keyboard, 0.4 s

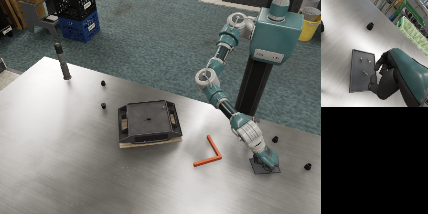R 443 985 626, 0 100 1, 93 0 -37, 4, tips 18 33 106, 18 61 107, 6 43 74, -10 40 66, -21 39 59. Base. Camera 1010, 0 71 70, 100 -1 0

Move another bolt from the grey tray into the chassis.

> d2 f5 w3
